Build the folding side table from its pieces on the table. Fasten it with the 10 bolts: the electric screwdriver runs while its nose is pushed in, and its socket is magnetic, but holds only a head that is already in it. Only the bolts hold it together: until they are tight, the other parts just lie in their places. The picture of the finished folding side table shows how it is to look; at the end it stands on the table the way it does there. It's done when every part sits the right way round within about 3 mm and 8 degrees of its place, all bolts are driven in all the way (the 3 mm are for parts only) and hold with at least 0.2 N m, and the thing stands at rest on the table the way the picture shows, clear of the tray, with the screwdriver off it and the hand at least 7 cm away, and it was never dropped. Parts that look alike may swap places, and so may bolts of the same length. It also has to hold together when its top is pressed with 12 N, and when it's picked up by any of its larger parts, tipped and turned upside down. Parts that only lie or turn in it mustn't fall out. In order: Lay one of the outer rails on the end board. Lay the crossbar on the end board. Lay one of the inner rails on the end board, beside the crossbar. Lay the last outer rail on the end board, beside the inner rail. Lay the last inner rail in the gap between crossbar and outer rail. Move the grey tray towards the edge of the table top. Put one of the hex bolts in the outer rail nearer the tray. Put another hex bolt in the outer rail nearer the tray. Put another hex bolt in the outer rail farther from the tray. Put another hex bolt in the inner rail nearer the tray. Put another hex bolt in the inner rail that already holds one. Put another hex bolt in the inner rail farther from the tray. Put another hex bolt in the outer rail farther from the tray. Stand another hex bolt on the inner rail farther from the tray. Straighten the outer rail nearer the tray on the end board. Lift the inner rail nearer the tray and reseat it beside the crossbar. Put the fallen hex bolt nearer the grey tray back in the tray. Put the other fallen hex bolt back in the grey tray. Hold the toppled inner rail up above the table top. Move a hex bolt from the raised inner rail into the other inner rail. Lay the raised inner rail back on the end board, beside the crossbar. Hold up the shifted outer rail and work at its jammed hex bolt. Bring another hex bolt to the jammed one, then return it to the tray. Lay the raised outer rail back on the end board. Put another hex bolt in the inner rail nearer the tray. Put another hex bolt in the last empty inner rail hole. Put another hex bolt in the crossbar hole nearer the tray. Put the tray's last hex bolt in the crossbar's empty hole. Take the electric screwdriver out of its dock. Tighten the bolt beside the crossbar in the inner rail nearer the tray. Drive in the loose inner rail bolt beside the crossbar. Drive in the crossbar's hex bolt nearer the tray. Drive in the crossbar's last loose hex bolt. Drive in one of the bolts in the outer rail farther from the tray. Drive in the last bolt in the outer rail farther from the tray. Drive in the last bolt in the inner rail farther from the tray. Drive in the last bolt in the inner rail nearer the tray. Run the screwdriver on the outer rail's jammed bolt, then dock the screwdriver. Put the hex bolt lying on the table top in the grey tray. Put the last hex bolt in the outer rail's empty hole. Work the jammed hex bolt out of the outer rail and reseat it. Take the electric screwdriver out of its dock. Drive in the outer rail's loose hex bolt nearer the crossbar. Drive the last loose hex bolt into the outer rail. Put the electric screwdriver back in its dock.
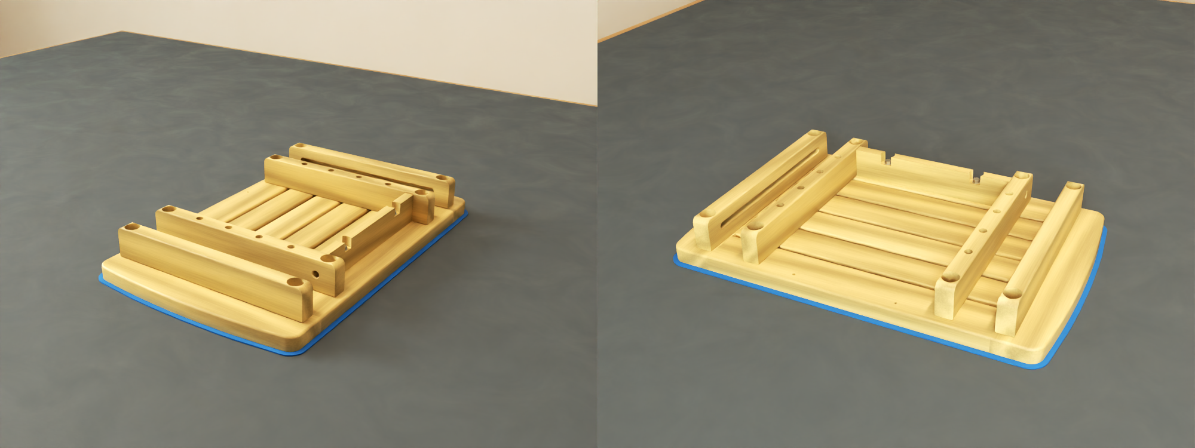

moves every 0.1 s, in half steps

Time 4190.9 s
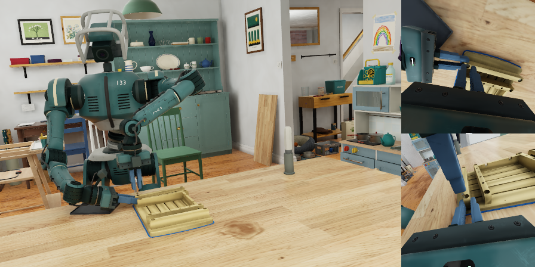C509 R437604555589532533534501406013e349572598 L437593556501600499591500542010e492505594

hold
hold
hold
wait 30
R500502500500500500514
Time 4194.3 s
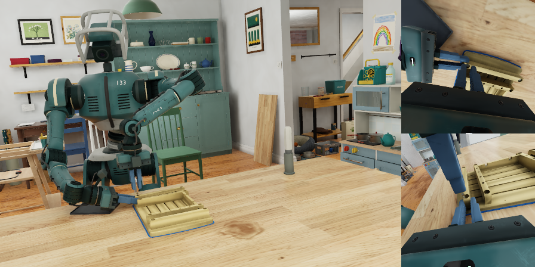C509 R437604555589532533534501406013e349572598 L437593556501600499591500542010e492505594

R500502500500500500507
R501500498
R500500500499500502500
R499498502
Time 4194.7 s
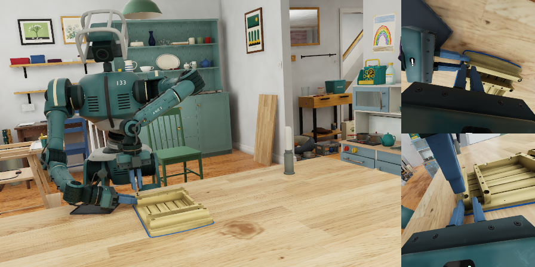C509 R437604555589533533534501406020e349572598 L437593556501600499591500542010e492505594

hold
hold
hold
hold
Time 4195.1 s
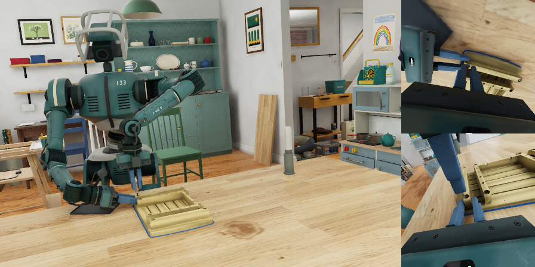C509 R437604555589533533534501406020e348572598 L437593556501600499591500542010e492505594

hold
hold
hold
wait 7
R500498500
